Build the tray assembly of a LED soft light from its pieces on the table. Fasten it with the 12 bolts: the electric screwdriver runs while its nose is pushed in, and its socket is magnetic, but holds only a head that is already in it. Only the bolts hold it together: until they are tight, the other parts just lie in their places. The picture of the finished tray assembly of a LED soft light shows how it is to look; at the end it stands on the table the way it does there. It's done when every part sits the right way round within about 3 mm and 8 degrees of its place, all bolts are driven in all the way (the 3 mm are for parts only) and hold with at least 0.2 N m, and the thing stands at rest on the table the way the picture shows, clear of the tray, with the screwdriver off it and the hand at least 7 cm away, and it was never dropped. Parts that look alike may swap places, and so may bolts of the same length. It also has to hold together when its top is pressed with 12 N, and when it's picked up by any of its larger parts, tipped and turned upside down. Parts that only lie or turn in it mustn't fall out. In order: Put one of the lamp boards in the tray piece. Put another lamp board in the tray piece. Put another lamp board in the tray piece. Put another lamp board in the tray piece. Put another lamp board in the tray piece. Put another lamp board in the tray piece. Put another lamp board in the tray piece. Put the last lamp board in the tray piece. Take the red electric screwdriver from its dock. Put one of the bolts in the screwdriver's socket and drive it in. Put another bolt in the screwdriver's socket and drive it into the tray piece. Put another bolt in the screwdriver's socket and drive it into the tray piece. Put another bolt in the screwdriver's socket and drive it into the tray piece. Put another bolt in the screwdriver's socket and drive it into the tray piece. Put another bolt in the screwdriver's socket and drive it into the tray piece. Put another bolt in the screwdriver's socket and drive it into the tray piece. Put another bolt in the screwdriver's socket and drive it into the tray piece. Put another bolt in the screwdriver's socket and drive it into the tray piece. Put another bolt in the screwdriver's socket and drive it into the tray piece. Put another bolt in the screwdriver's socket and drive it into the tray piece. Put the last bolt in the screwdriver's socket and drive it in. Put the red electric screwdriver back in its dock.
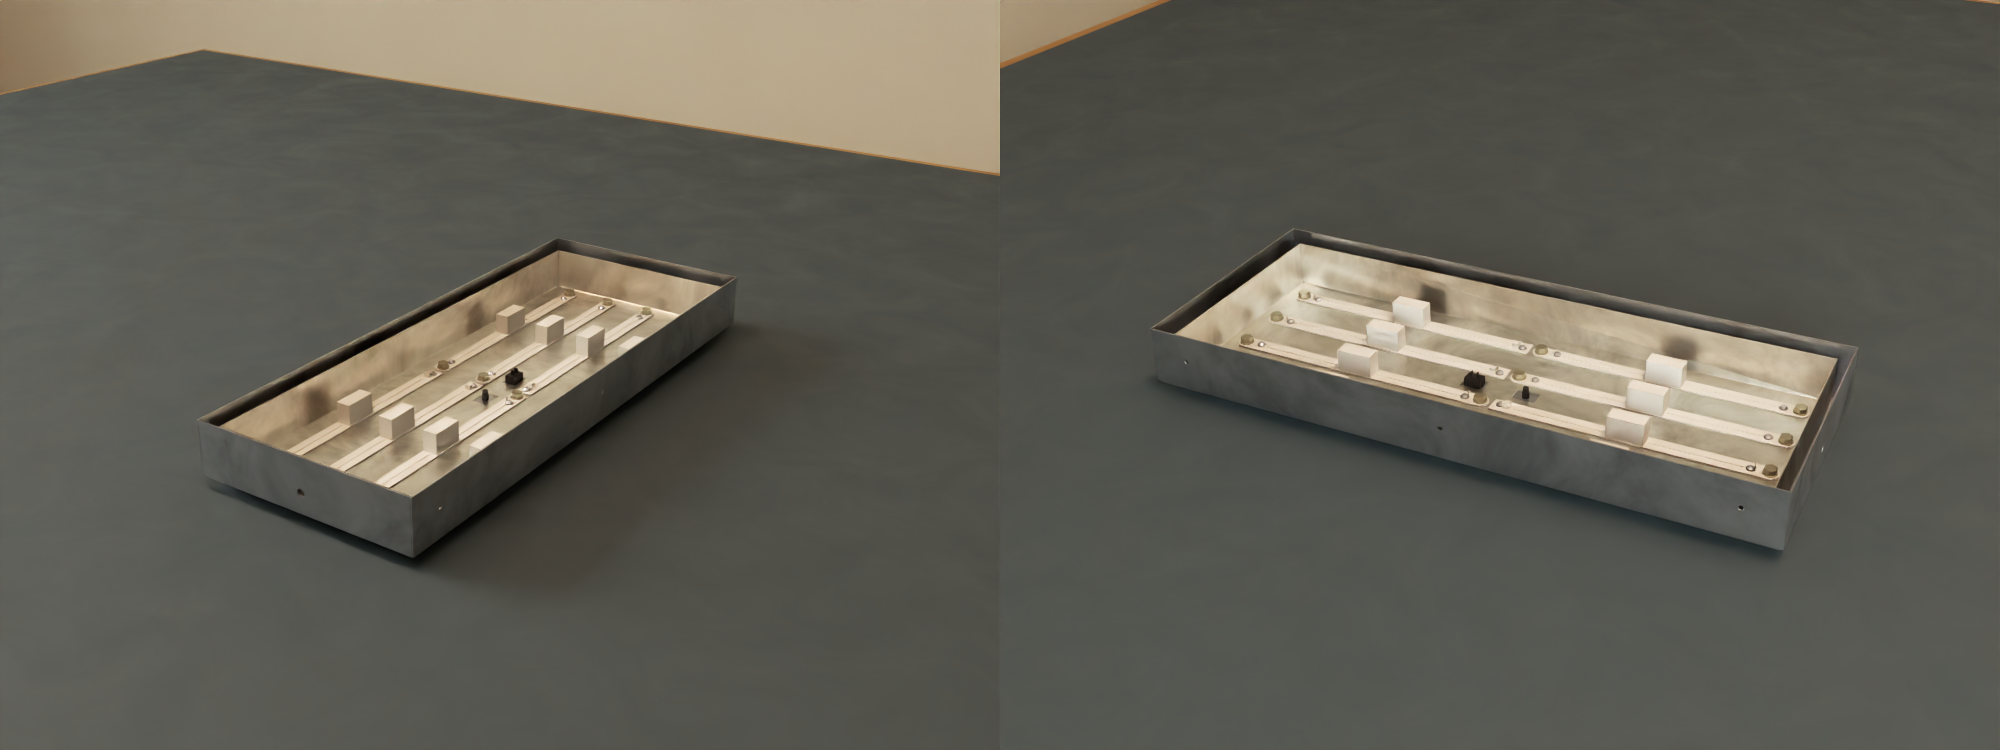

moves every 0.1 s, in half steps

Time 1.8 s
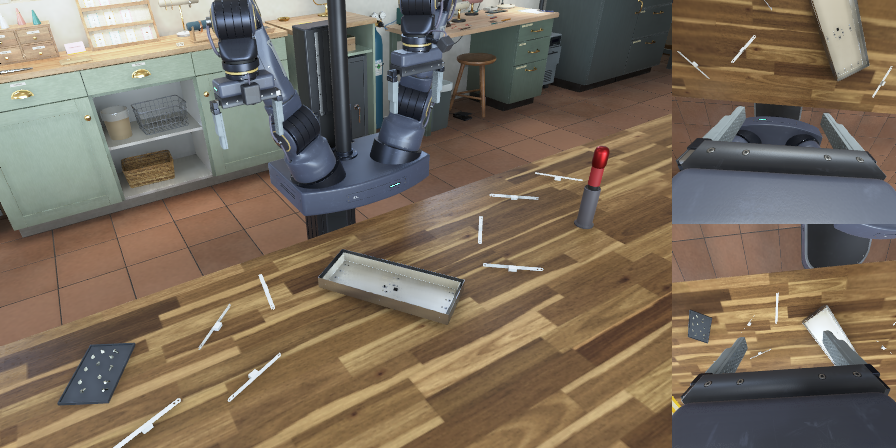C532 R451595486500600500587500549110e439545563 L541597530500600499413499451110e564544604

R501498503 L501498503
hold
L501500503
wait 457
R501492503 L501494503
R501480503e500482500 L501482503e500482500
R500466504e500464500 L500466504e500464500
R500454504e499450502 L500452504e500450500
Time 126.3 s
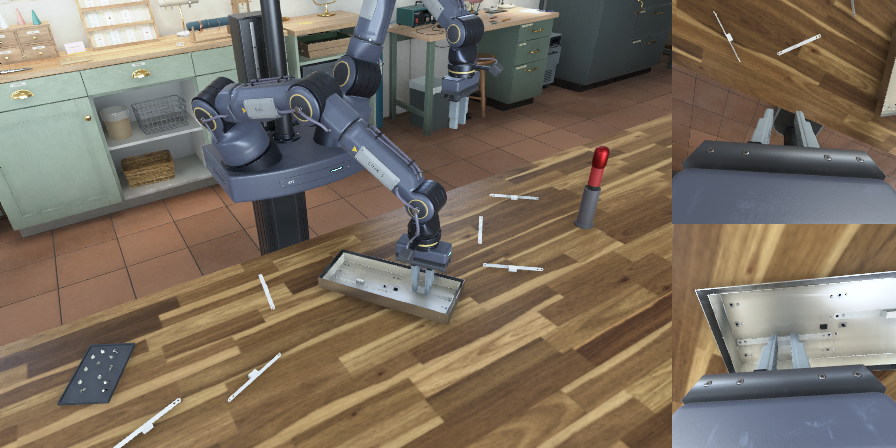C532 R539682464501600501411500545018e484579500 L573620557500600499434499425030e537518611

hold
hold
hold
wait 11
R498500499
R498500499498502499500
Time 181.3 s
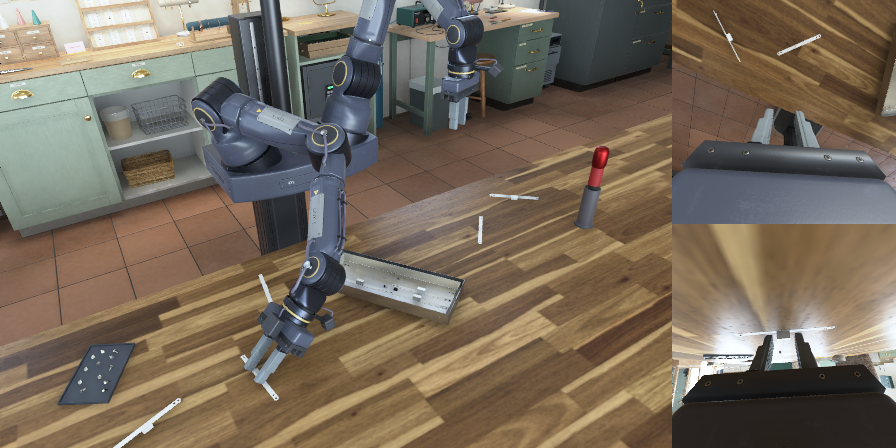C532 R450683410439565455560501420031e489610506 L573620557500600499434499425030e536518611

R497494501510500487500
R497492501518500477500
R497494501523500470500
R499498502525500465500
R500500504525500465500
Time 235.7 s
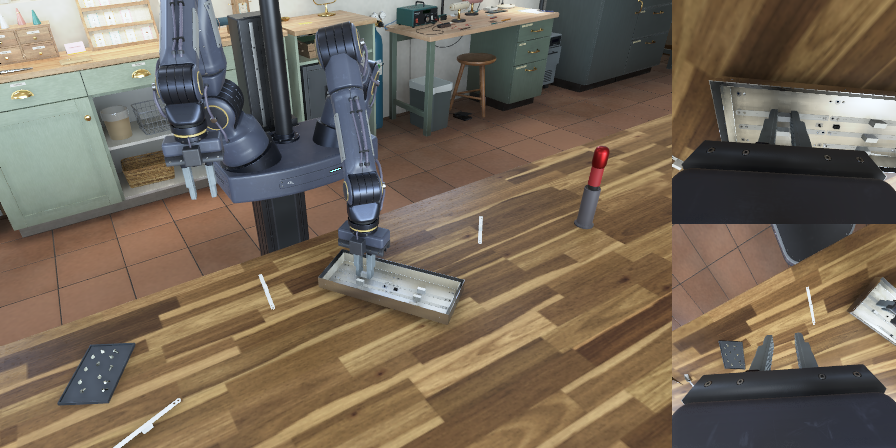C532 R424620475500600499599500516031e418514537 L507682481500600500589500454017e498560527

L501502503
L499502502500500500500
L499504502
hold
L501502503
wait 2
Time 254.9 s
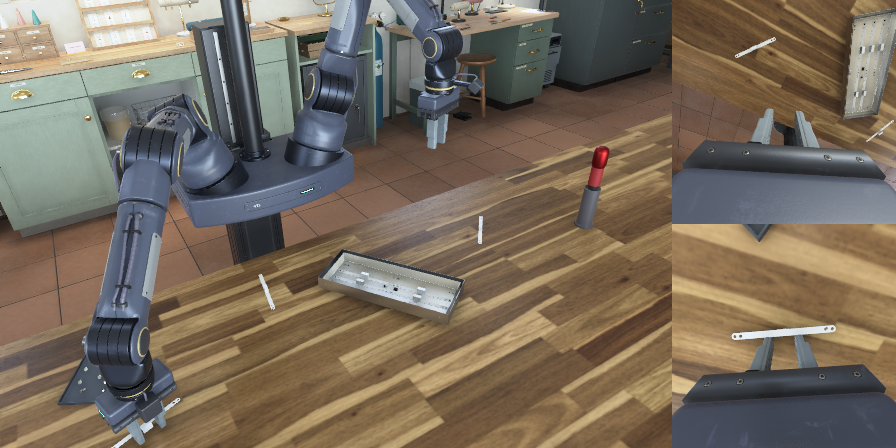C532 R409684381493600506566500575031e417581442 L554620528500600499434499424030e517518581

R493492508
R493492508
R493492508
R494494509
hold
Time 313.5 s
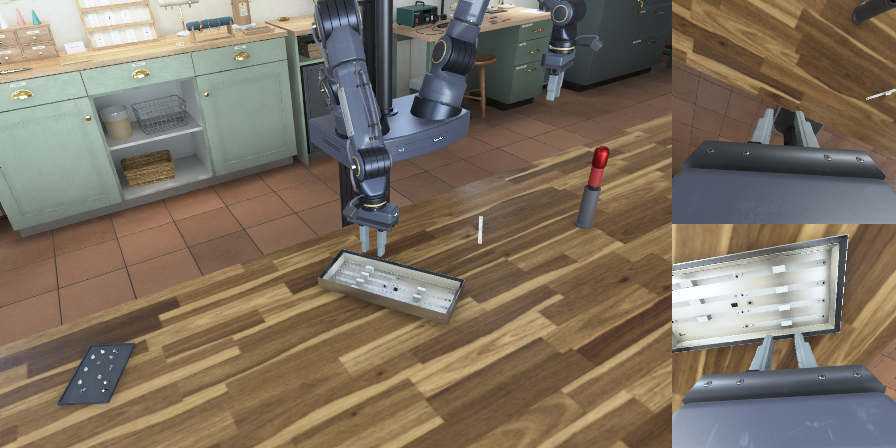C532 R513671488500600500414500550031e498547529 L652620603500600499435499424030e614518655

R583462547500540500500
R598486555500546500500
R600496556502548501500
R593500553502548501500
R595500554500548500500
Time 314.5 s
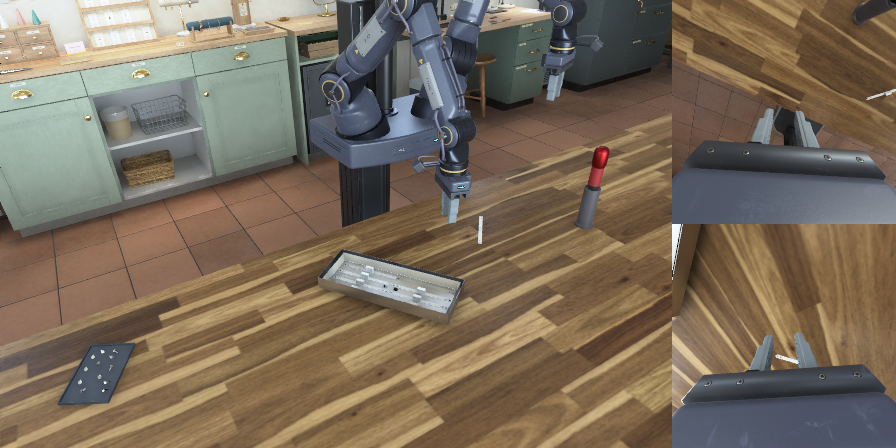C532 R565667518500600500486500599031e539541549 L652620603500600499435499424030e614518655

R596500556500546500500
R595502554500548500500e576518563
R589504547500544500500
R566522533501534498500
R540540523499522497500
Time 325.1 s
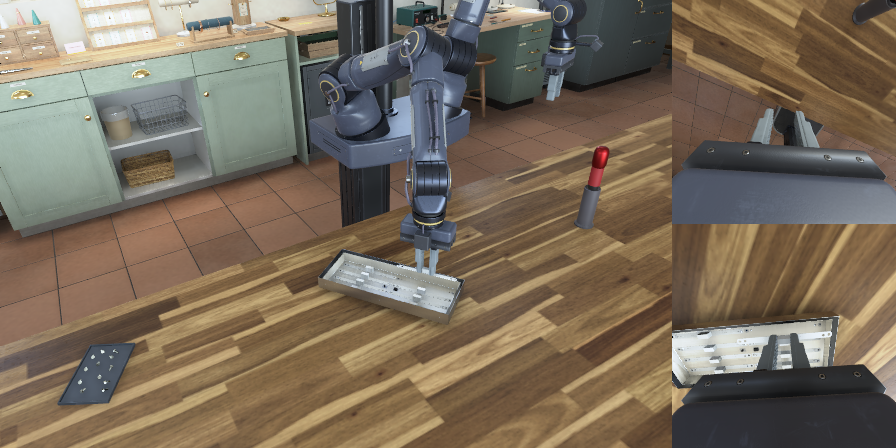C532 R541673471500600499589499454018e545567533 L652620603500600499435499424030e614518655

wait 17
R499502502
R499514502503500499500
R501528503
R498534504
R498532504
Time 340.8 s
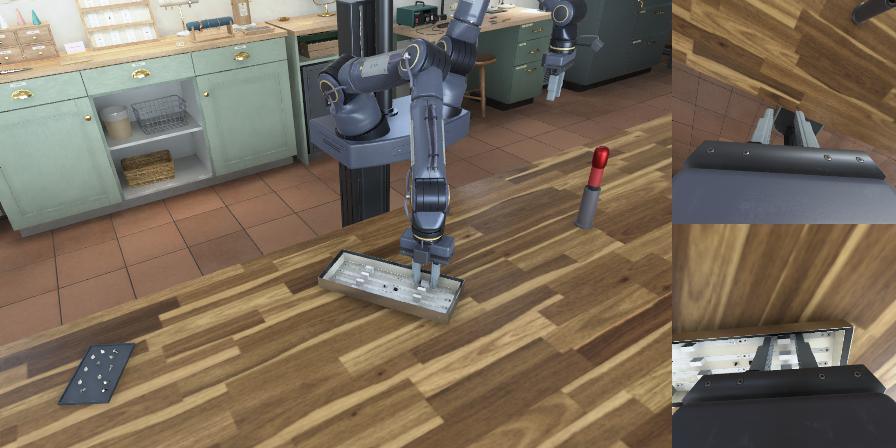C532 R541682471500600500589500454031e545573530 L652620602500600499435499424030e614518655

R497450503 L501502461500508500500
R489424511500496500500 L502504436500514500500
R479410526500492500500 L505506418500520500500
R467408543500486500500e487416542 L508506406498522499500
R457416558500480500500 L508506400498522499500
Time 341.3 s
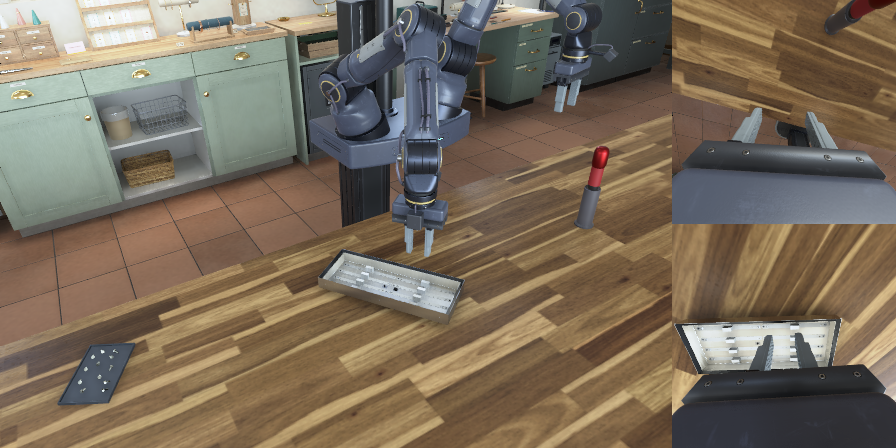C532 R536661478500600499592499461031e543556537 L654622582500600499424499435062e619520639

R448426565502476501500 L507504397498522499500
R442434567502474501500 L505504398498522499500
R438434572502474501500 L505502398498522499500
R440432573500474500500e455426557 L505502398500522500500
R441434571500474500500 L508504400500522500500
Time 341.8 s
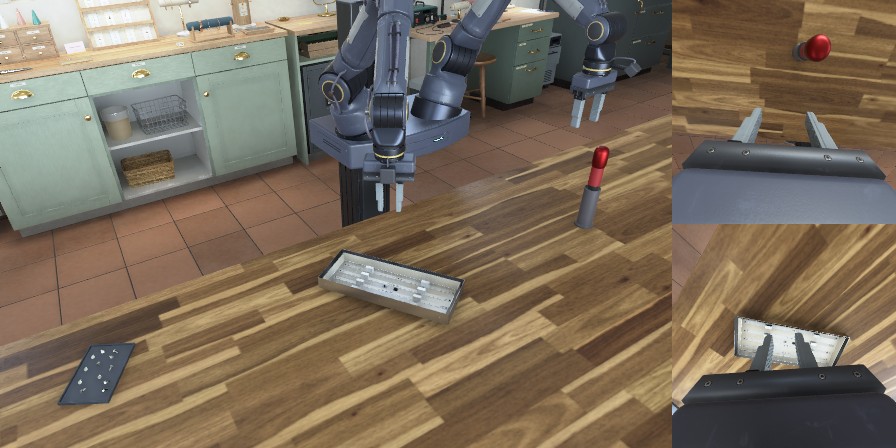C532 R523644494501600499598499482031e531534552 L656623557499600500413499450062e623527617

R440434568501474503500 L510508401498522499500
R438436568501474503500 L510508407498520499500
R440436568502474501500 L509504419498518499500
R440436568502474501500 L506500442498514499500
R445440566501476503500e426464580 L504498465498510499500
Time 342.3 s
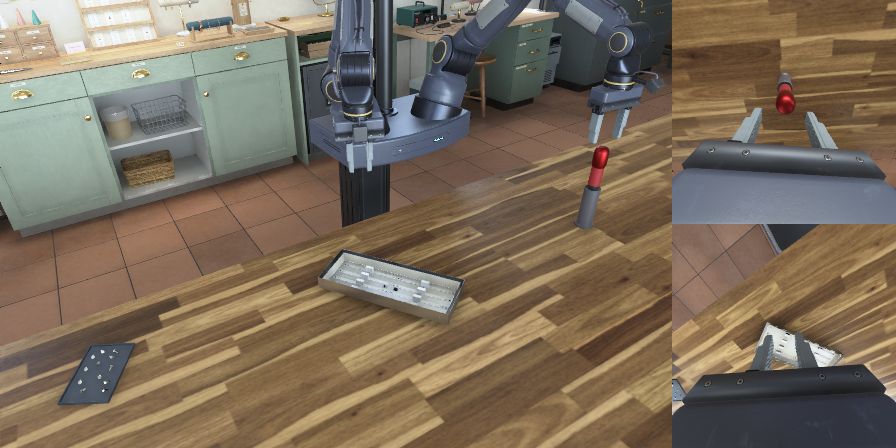C532 R505626513501600500600499508031e511518571 L658624532499600500406499467062e627539600

R460454551499482502500 L502498486
R474470533501490503500
R485484516
L499500502
R499498502500500500500
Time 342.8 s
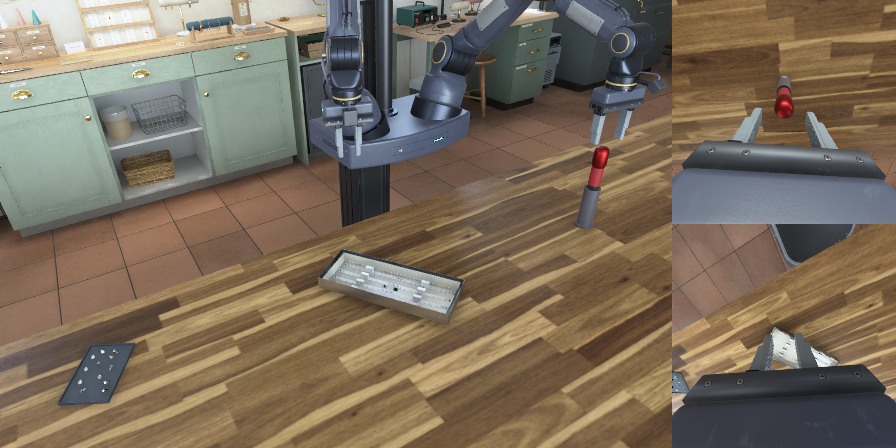C532 R501621519500600500599500515031e502514581 L659625531499600499405499468062e627541598

hold
hold
hold
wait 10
L498510504
L498522504
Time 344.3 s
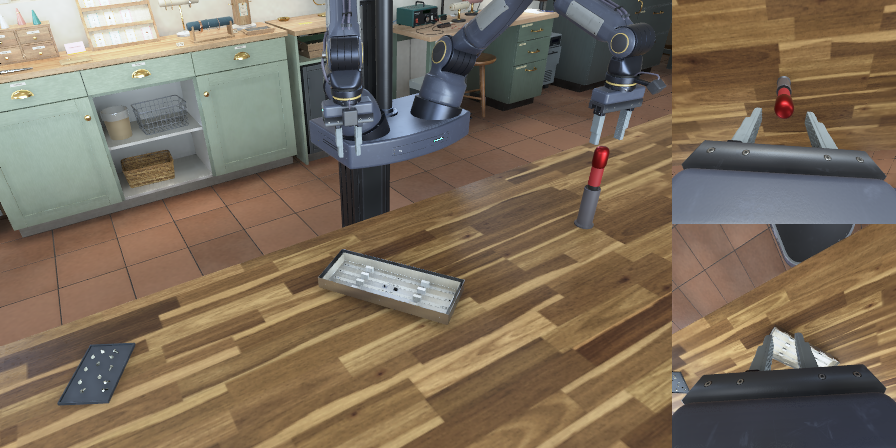C532 R501620519500600500599500515031e502514581 L659625531499600499405499468062e627541598

L498536506
L496546505
L498558504
L499562502
L499560502
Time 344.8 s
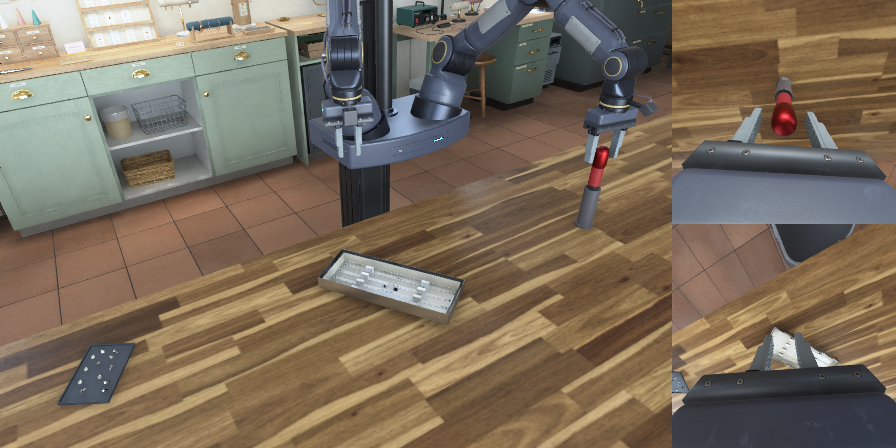C532 R501620519500600500599500515031e502514581 L658639532499600499405499468062e629545595

L499556502
L499542502
L499526502
L499514502
L499510502
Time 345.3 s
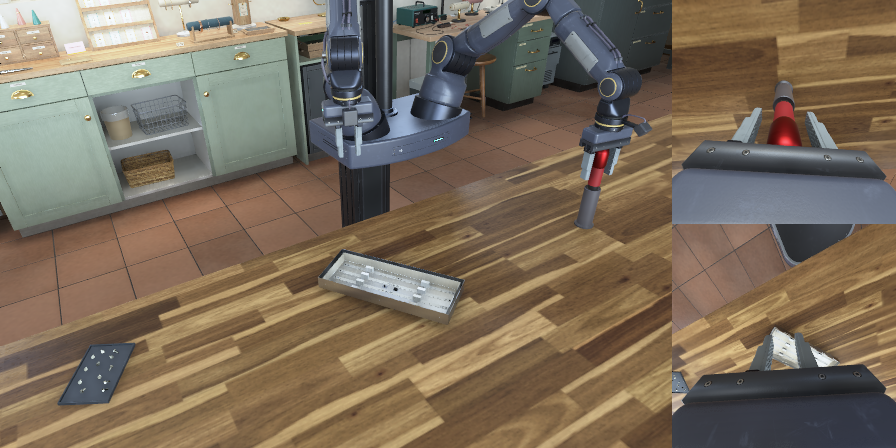C532 R501620519500600500599500515031e502514581 L658649532499600499405499468062e630550592

L499508502
hold
L499500502500500500460
L499500502500500500460
L499500502500500500460
hold
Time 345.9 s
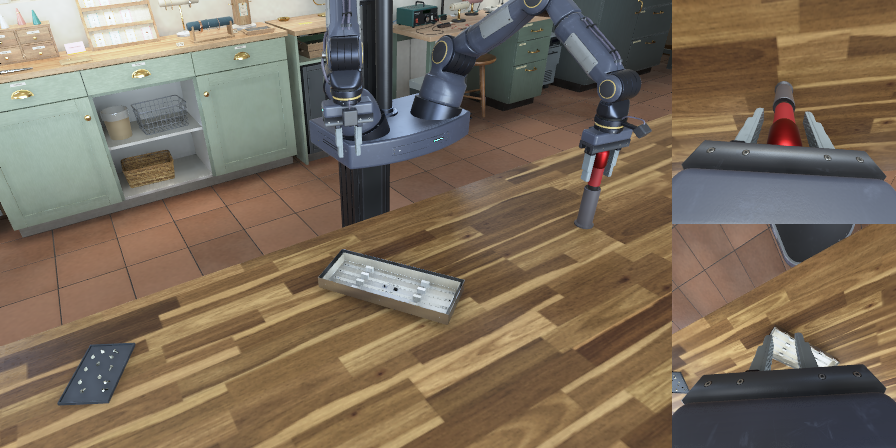C532 R501620519500600500599500515031e502514581 L658650532499600499405499468050e630550592

L497500501500500500460
L497500501500500500460
L499502502500500500490
L499502502500500500490
L499502502500500500490
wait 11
L498496504
L498478504
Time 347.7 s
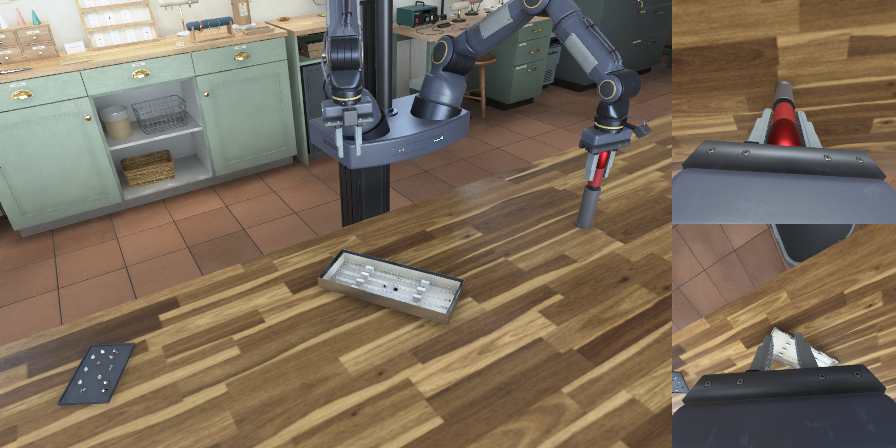C532 R501620519500600500599500515031e502514581 L658650532500600499405499468035e630550592

L498452504
L497422501
L497408501
L497404501
L492410503
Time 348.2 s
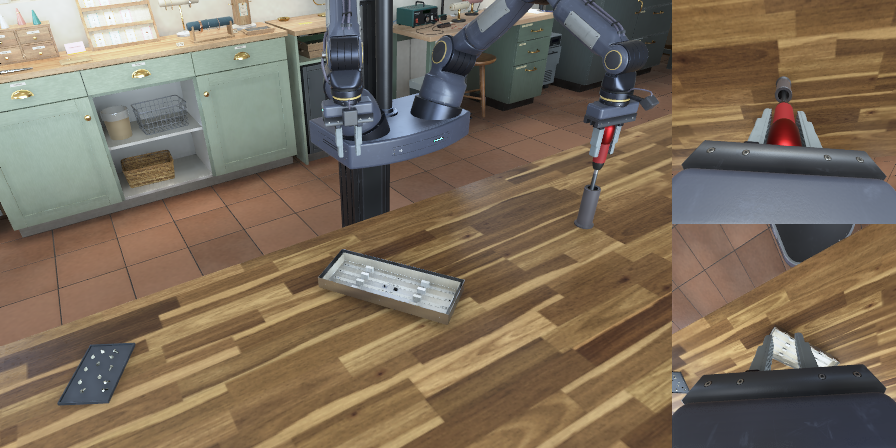C532 R501620519500600500599500515031e502514581 L658634532500600499405499468035e627542597

L478424506
L453446509
L418478510
L396502505
L391508503
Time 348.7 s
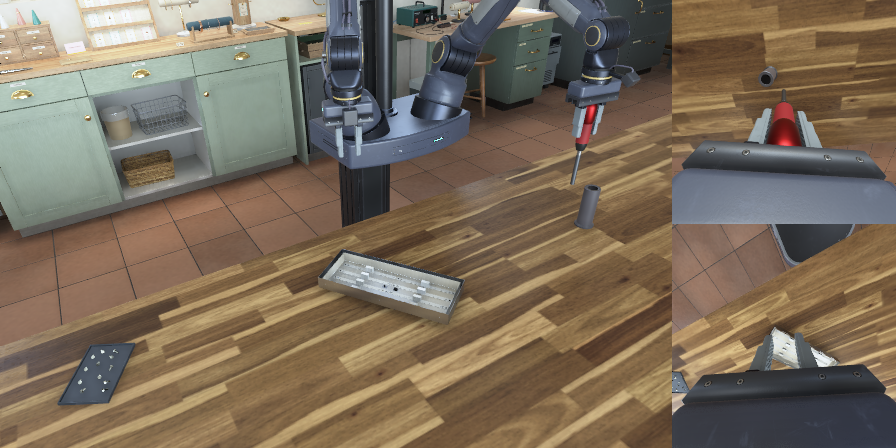C532 R501620519500600500599500515031e502514581 L642621533500600499405499468035e620533603

L391508503
L393508504
L394506505
L398504506
L406502509
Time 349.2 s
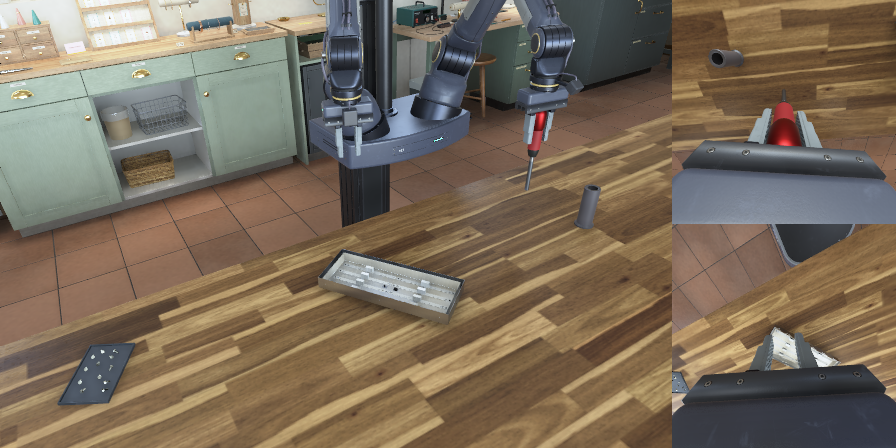C532 R501620519500600500599500515031e502514581 L614624534500600499405500468035e609529603

L426500507
L455498505
L477498504
hold
hold
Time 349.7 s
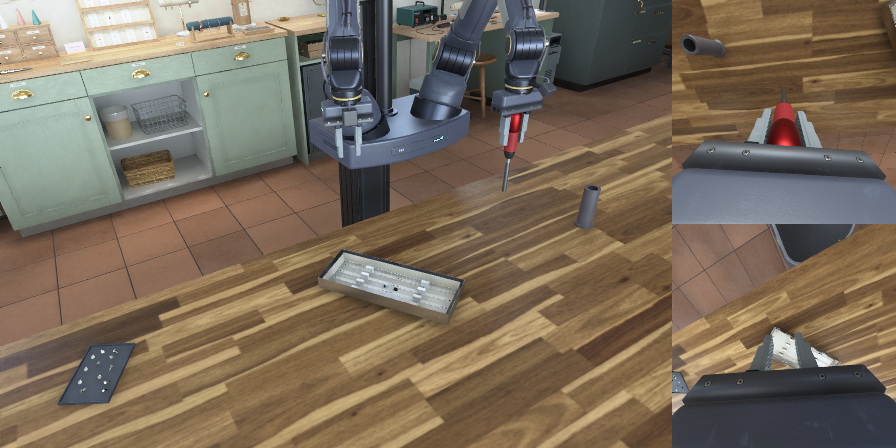C532 R501620519500600500599500515031e502514581 L602624534500600499405499468035e604528603

hold
hold
B501496500
B502489499
B503479499
B504469499
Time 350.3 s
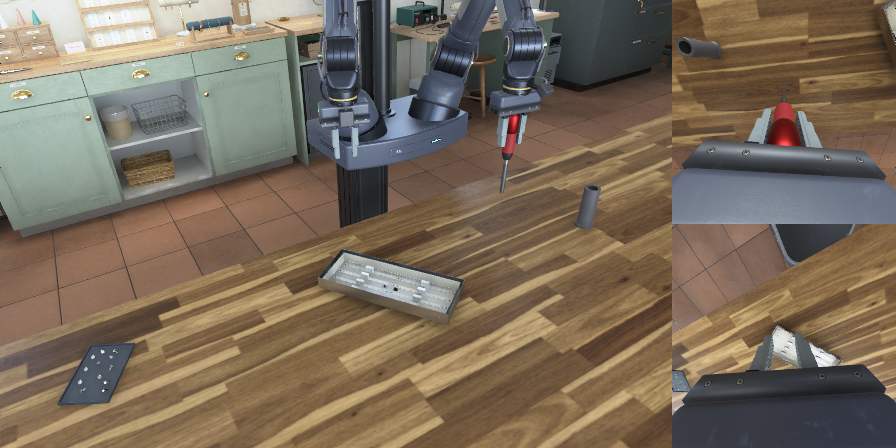C532 R497620517500600500599500515031e498514578 L599624532499600499405499468035e601528600

B505459498
B507453497
B508447497
B509440498
B509436497
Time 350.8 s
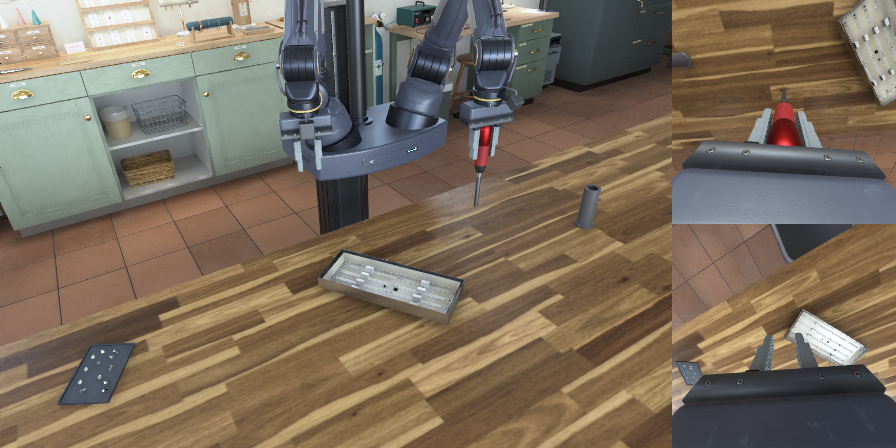C532 R475620500500600500599500514031e477514562 L577624515499600499405499469035e579528583

B509433497
B509431496
B510430497
B510433497
B509435497
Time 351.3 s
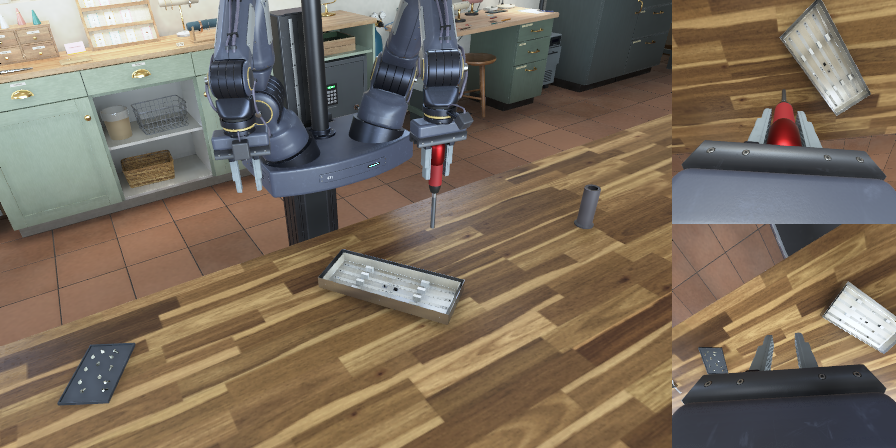C532 R444621479500600500599500513031e447514541 L546624492500600499404499470035e549528560

B508440497
B508446497
B507454497
B506460498
B504469499
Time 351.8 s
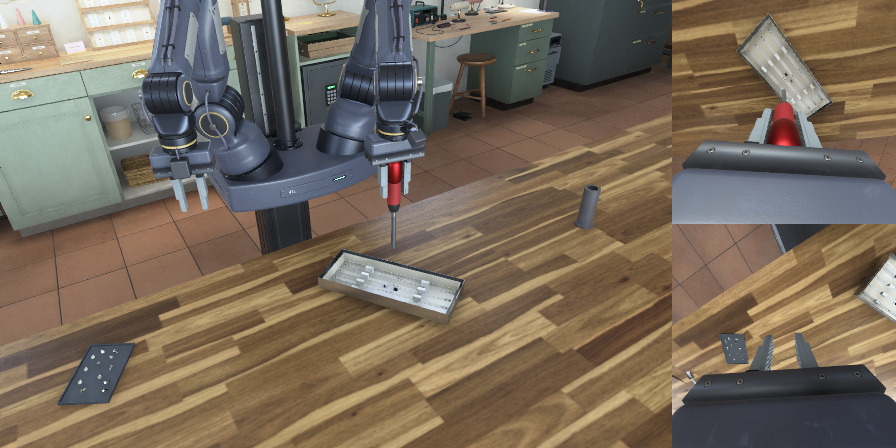C532 R420621462500600500599500512031e424514525 L522624474500600499404499471035e527527543

B503478499
B502488499
hold
hold
hold
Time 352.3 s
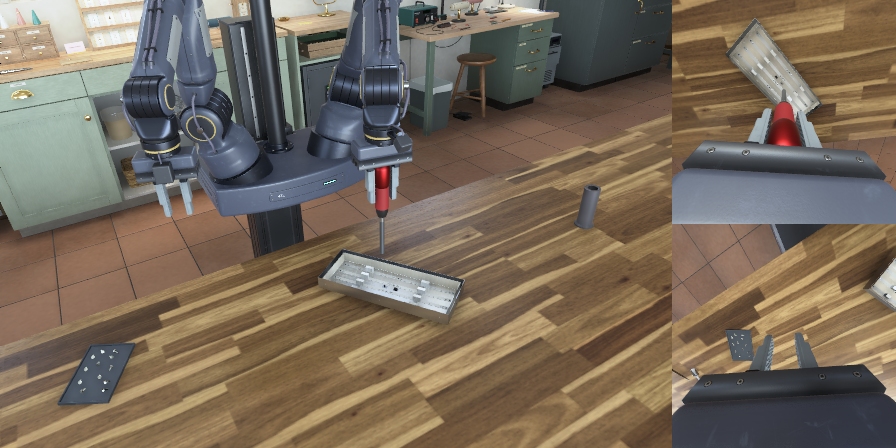C532 R415620459500600500599500511031e419514521 L517624471499600499404499472035e522527539

hold
hold
hold
hold
hold
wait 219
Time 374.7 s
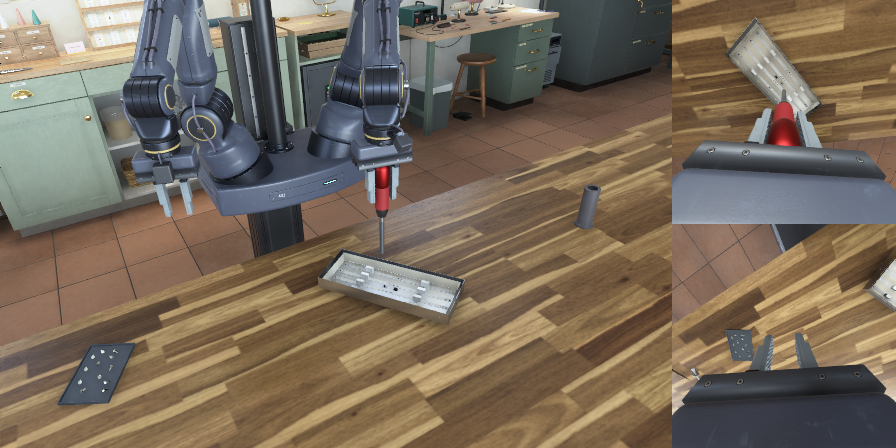C532 R415620459500600500599500511031e419514521 L517624471499600499404499472035e522528539

R494504498500510500500
R487510490500522500500
R477520478499542502500
R468530468497562501500
R459538457497576501500
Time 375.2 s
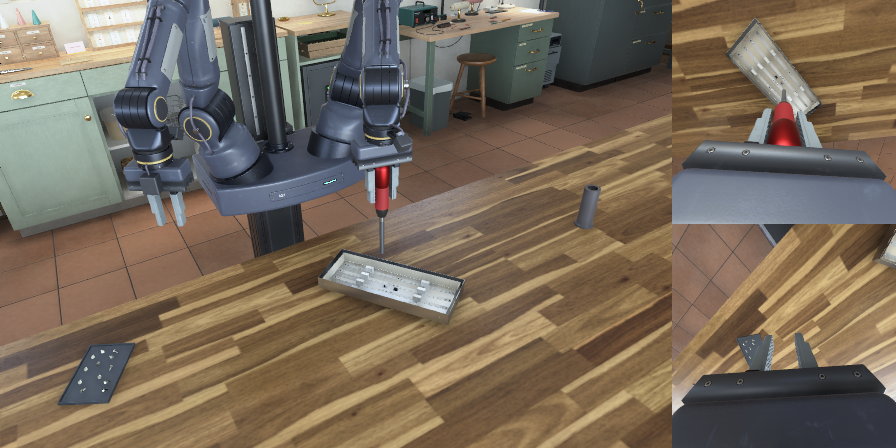C532 R412624455499600500599501488031e425517513 L517624471499600499404499472035e522528539

R454542453497582501500
R452544454497586501500
R451542456497588501478e536550417
R450542458497588501500
R453544457497586501500
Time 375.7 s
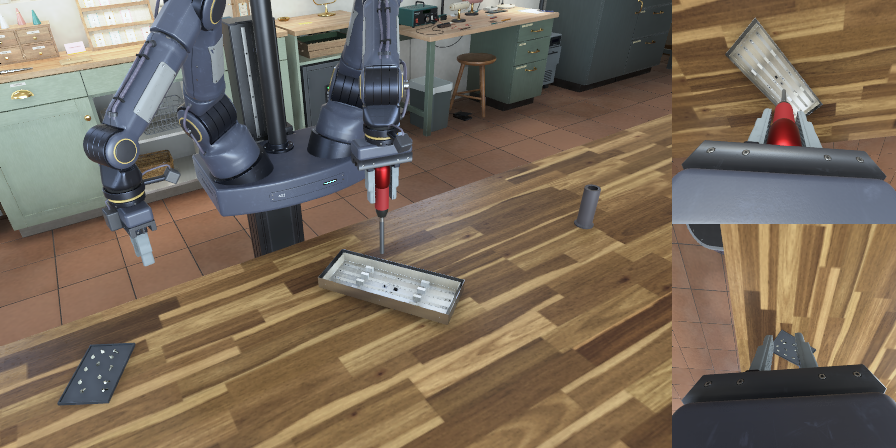C532 R398637442497600500556501417031e435529491 L517624471499600499404499472035e522527539

R453546455497586501500
R452544453499586502500e516576422
R452542453499586502500
R452540453498588504500
R452538454498588504500
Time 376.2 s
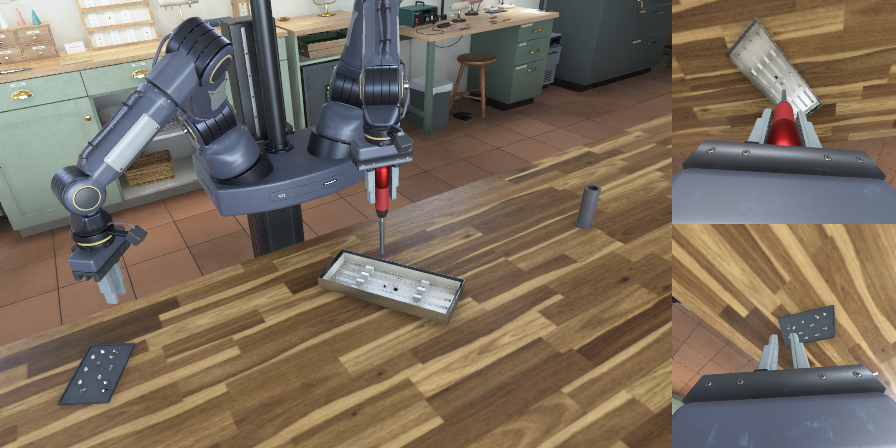C532 R386649428496600502478501403009e437549471 L517624471499600499404499472035e522527539

R455536458499584502500
R458540459499582502500
R461544463499578502500e479578457
R468546472499562502500
R479544483497538501500
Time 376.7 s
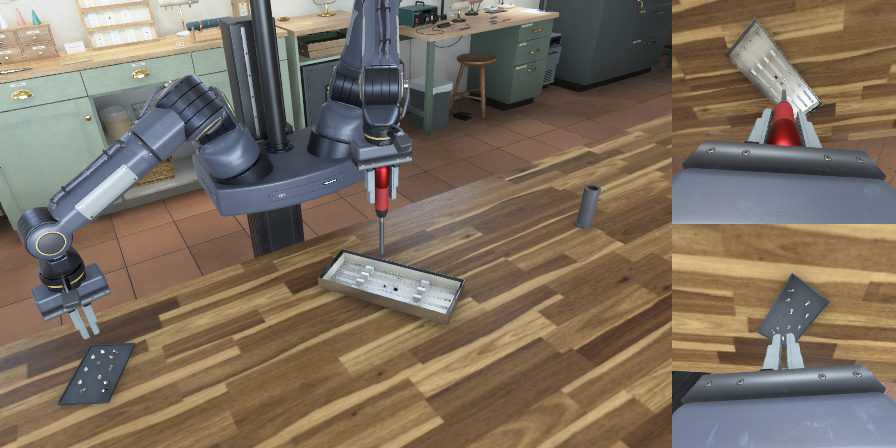C532 R375661417497600506419501441007e432569458 L517624470499600499404499472035e522527539

R489544491497522501500
R493542495499514502500
R496542498
R497540501498502499500
R498538504
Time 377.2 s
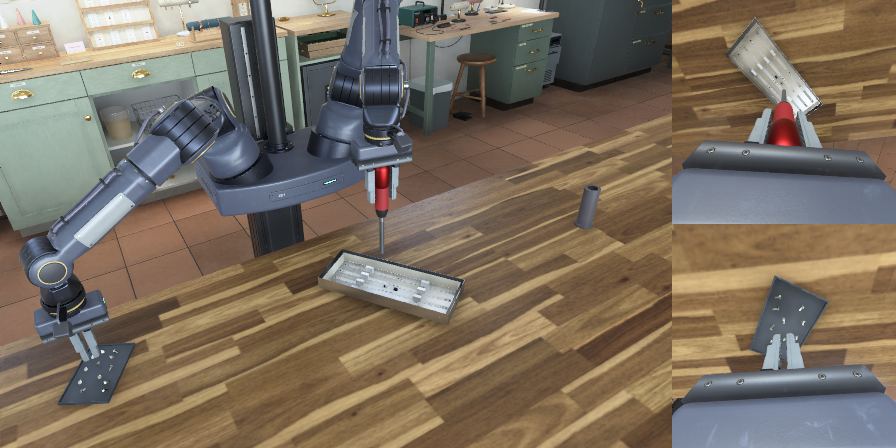C532 R373673415497600506413501451007e428578455 L517624471499600499404499472035e522527539

R498534504
R499520502
R499506502
hold
R501498503
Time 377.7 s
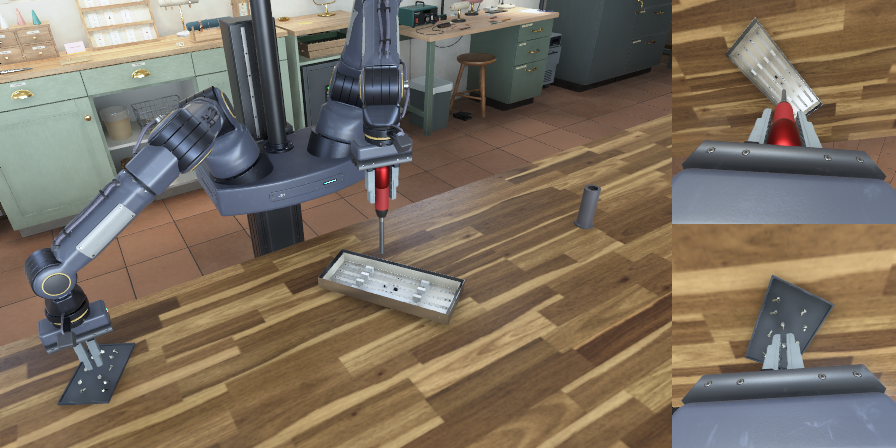C532 R373679415498600505413501451007e427581454 L517624471499600499404499472035e522527539

Re507510499
hold
hold
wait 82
R501498503500502500500
R501506503500508500500
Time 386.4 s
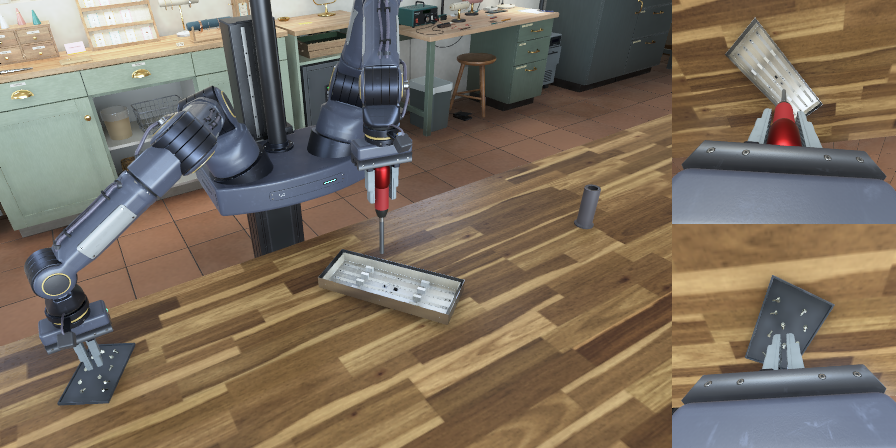C532 R373679415498600505412501452007e428582454 L517624471499600499404499472035e522527539

R503516503499512502500
R504520502499512502500
R502518501500510500500
R499514502
R501510503
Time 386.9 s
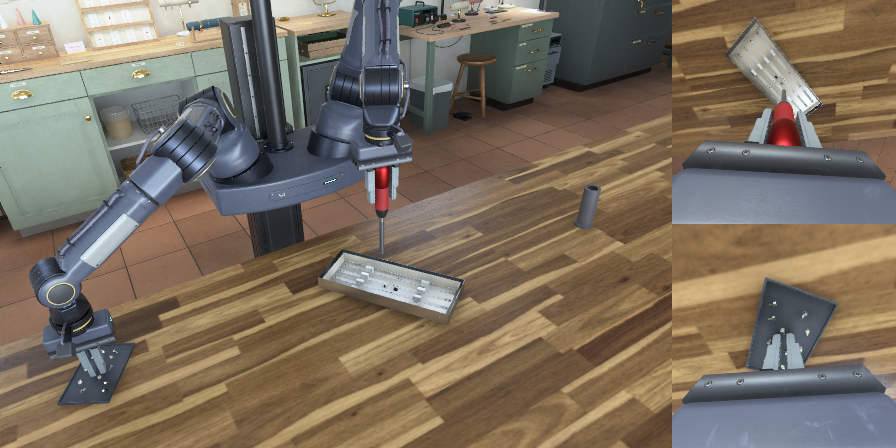C532 R373684415498600506409500460007e427585454 L517624471499600499404499472035e522527539

R502506501
hold
R499500502
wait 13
R501498503
R503498503500500500493
hold
hold
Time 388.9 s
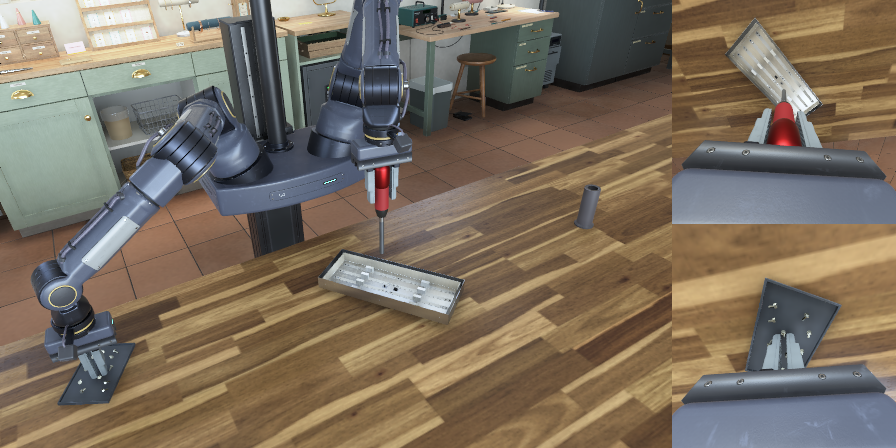C532 R373685415498600506409500459007e427586454 L517624471500600499404499472035e522527539

hold
hold
hold
hold
hold
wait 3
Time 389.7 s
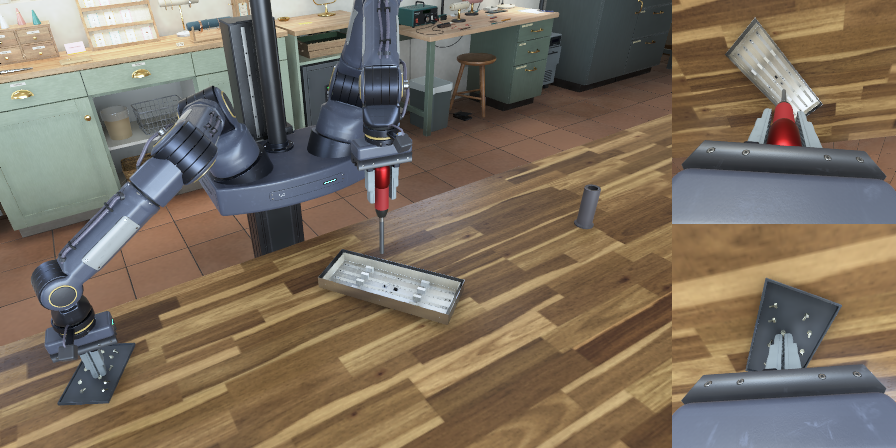C532 R374685415498600506409500459002e427586454 L517624471499600499404499472035e522527539

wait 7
R502488501
R504470502
R526462506493492497500
R561472514484478491500
R590484517479466487500e538434524
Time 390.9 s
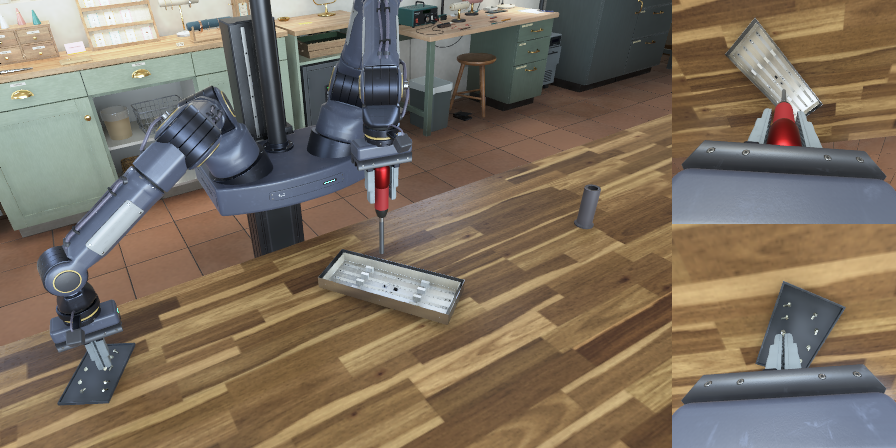C532 R380679416501600500412500453002e431577456 L517624471500600499404499472035e522527539

R604488516476462484500
R612488515476460479500e515434528
R614486516477460478500
R617486520477460476500e497450524
R617484521478458474500
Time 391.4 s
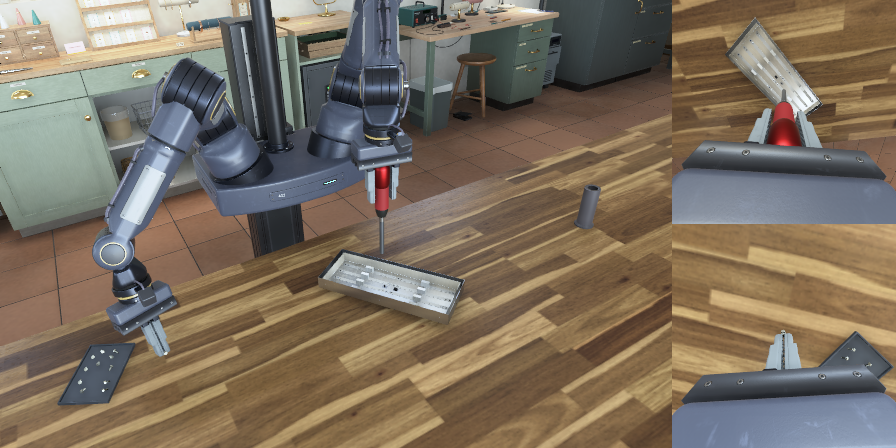C532 R406677420519597483432501427002e434560463 L517624471499600499404499472035e522528539

R617486521481458473500
R613486520483460472500e490484504
R617488521486460471500
R617490520489460469500
R621492521489460468500e504516491
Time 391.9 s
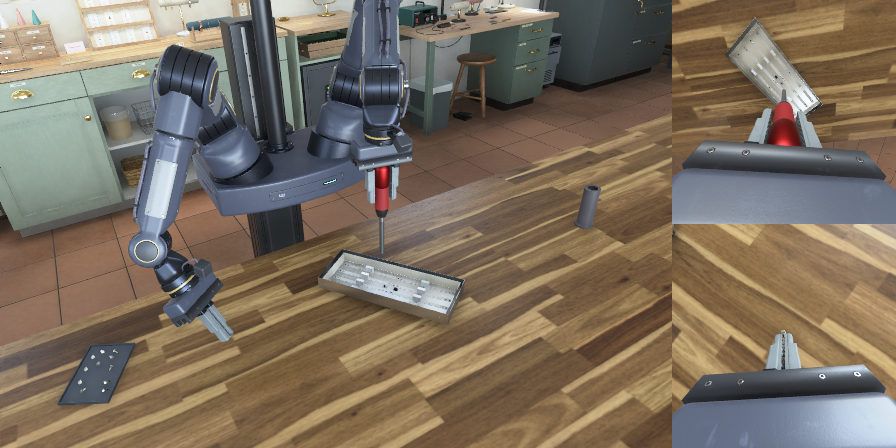C532 R440673426553583483468501405002e432556465 L517624471499600499404499472035e522527539

R619490525491460468500
R618490524495460470500
R614492518498460469500e518542483
R608496516500462468500 L498498495
R605498517502462468500 L497498481
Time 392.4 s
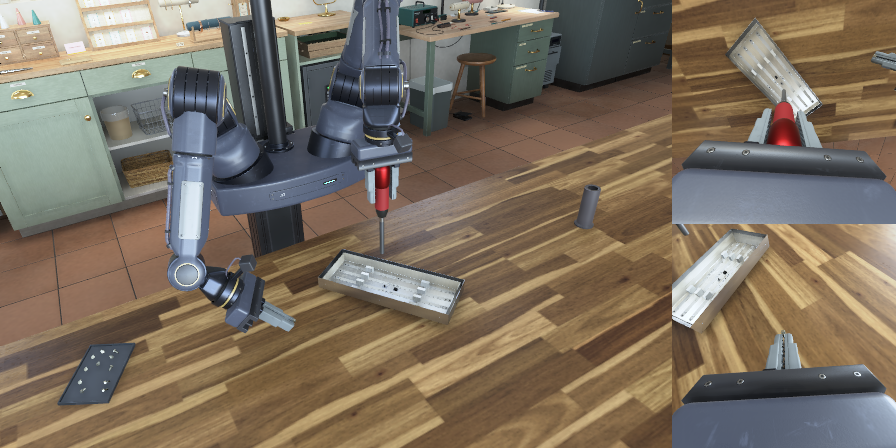C532 R469672431575566502501501400002e436565461 L517624471500600499404499472035e521527538

R603498518504462469500 L492498460
R605498523506462470500e529572486 L487500436500498500500
R601500524508464471500 L481504419
R599500521509466473500 L478506411498496499500
R580500515506474479500 L479506414
